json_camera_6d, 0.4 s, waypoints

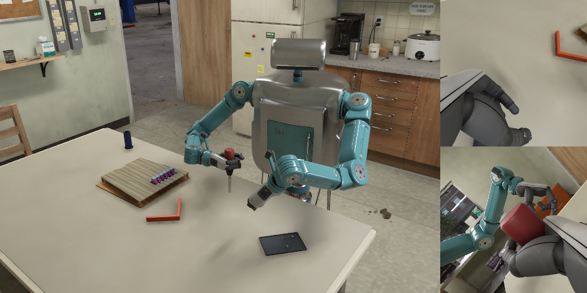R 97 51 1451, 99 -8 14, 17 47 -87, 0, tips 34 65 102, 20 39 66, 5 39 65. L 131 184 1289, 6 29 95, 74 -65 15, 14, tips 15 -26 124, 15 -68 125, 7 -44 74. Base. Camera 899, -3 -90 -43
{"right": {"position": [0.097, 0.051, 1.451], "rotation": [-0.006, -0.880, -0.475, 0.166, 0.467, -0.868], "gripper": 0.000, "thumb": [0.034, 0.065, 0.102], "index": [0.020, 0.039, 0.066], "middle": [0.005, 0.039, 0.065]}, "left": {"position": [0.131, 0.184, 1.289], "rotation": [-0.668, -0.697, 0.261, 0.742, -0.653, 0.152], "gripper": 0.014, "thumb": [0.015, -0.026, 0.124], "index": [0.015, -0.068, 0.125], "middle": [0.007, -0.044, 0.074]}, "base": [0.000, 0.000, 0.000]}

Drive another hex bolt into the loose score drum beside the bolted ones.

{"right": {"position": [0.097, 0.051, 1.451], "rotation": [0.001, -0.881, -0.473, 0.167, 0.467, -0.869], "gripper": 0.000, "thumb": [0.034, 0.066, 0.101], "index": [0.021, 0.048, 0.057], "middle": [0.005, 0.047, 0.057]}, "left": {"position": [0.132, 0.183, 1.289], "rotation": [-0.667, -0.699, 0.260, 0.743, -0.652, 0.152], "gripper": 0.014, "thumb": [0.015, -0.027, 0.124], "index": [0.015, -0.068, 0.125], "middle": [0.006, -0.044, 0.074]}, "base": [0.017, 0.106, 0.113]}
